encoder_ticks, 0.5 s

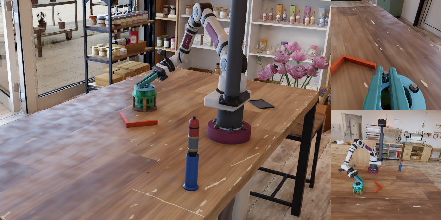R joints 35 52 96 44 85 9, 450 -55 123, 41 80 -44, 89 -46 -1, 11. Camera -580 1514 665, 47 -82 -33, -86 -51 3
2450,2639,3143,2551,3018,2149,11

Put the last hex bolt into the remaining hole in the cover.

2480,2720,3102,2541,3149,2038,0
